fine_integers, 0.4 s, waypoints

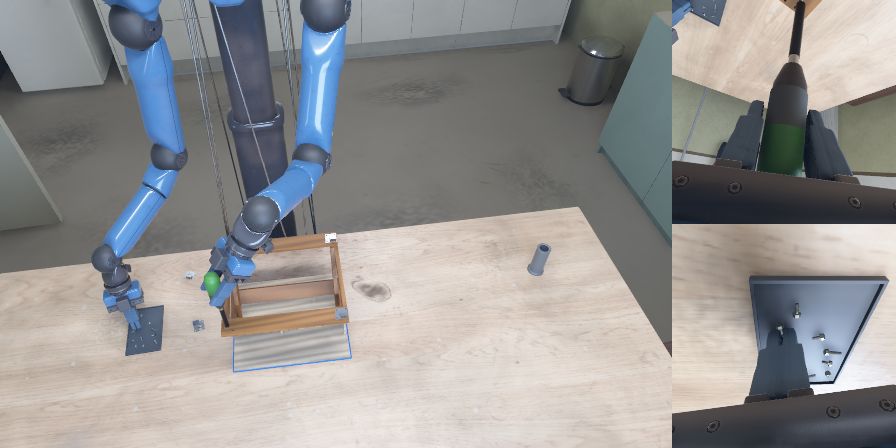R 395 -396 779, 31 8 -95, -24 97 0, 2. L 562 -108 1104, 27 -59 -76, 91 42 -1, 39. Base. Camera 1253 102 2051, -67 7 -74, 13 99 -3
39524,-39574,77880,-3436,28016,567,181,56199,-10798,110449,13426,21149,-5025,3857,0,0,0

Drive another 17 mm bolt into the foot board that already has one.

39470,-39527,77749,-3423,28029,590,0,56203,-10804,109748,13442,21148,-5052,2855,-2,-8,-1
